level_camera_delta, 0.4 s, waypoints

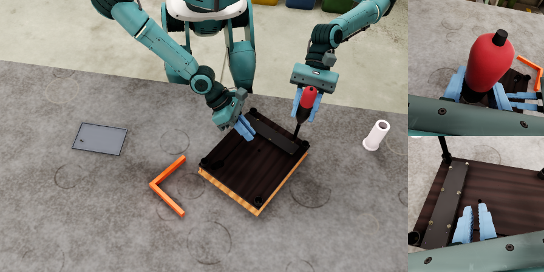R 132 976 633, 63 68 -37, -34 -19 -92, 11. L 253 852 610, -29 52 -80, -94 0 34, 34. Base. Camera 1830, 0 84 54, 100 0 0

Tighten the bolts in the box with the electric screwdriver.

R533502477485467508500 L501508501500500500476 B500500500
